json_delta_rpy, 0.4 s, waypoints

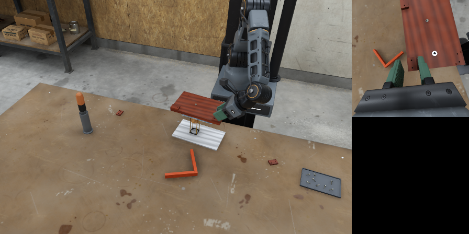R 454 -9 212, -7 -69 -72, -99 11 -1, 34. Base. Camera 1387 123 979, -72 -24 -65, -32 95 0

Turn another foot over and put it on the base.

{"arm": {"position": {"x": 8.6, "y": 87.0, "z": -32.5}, "rotation": {"roll": -0.7, "pitch": 0.3, "yaw": 11.8}, "grip": 0.41}, "base": {"forward": 0.1, "left": 0.0, "turn_left": 0.0}}
